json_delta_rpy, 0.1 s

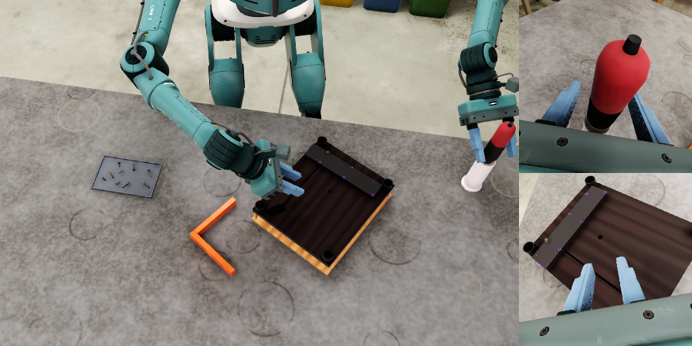R 601 -4 868, -1 71 -71, 100 1 0, 29. L 590 429 902, 86 9 -50, 10 -99 0, 62. Base. Camera 1181 -144 1830, -54 6 -84, 10 100 0

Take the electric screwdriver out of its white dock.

{}
